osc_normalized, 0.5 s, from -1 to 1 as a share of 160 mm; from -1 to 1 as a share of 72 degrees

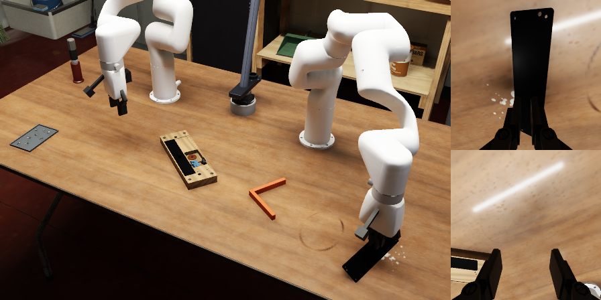R 399 -281 150, 0 0 -100, -45 -89 0, 58. L 521 662 75, 0 0 -100, -29 -96 0, 12. Camera 1548 773 1049, -71 -39 -58, -48 88 0

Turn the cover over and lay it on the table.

[0.000, 0.000, 0.000, 0.000, 0.000, 0.000, -0.31, -0.003, -0.030, -0.130, -0.006, -0.004, 0.000, 0.73]
